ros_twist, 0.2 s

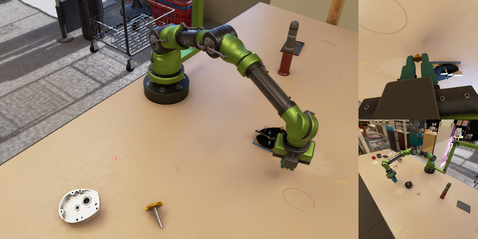R 538 -90 59, -11 32 -94, -94 -34 0, 14. Camera 749 -820 841, -48 57 -66, 77 64 0

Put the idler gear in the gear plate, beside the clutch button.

twist: {linear: {x: -0.042, y: 0.053, z: 0.008}, angular: {x: 0.04, y: 0.01, z: 1.46}}
gripper: {position: 0.000}
